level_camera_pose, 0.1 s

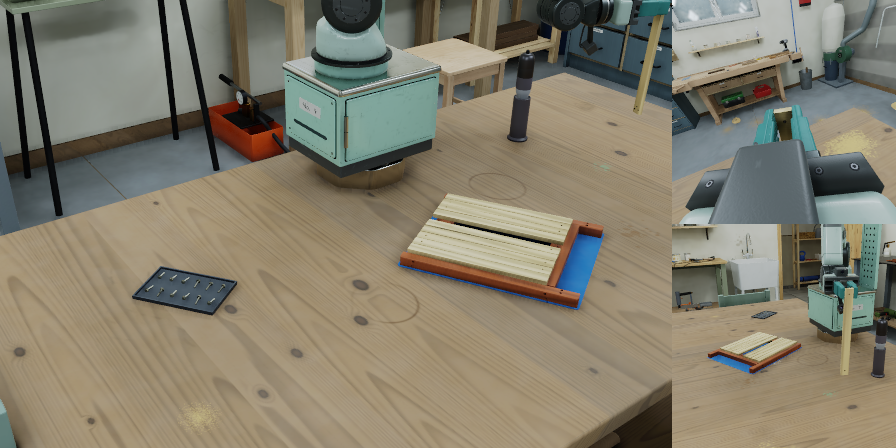R 658 434 1640, 96 3 26, 26 -1 -96, 21. Camera 778, 0 50 87, 100 0 0
R665608660596503526526499404021

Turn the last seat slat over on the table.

R669613648599496516516500401020
